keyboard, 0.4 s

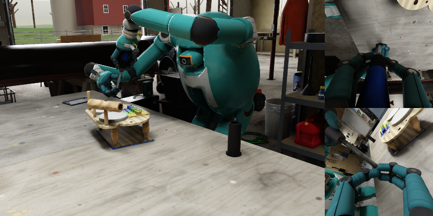R -206 261 1285, 65 30 -70, -63 73 -27, 0, tips 0 -5 128, 12 5 130, -12 5 130. L -176 151 1245, -30 87 39, -83 -5 -55, 17, tips 0 18 145, 12 -18 146, -12 -14 147. Base. Camera 383, -1 26 96, 100 3 0

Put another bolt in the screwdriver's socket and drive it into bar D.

L> a1 f2 s3 x15
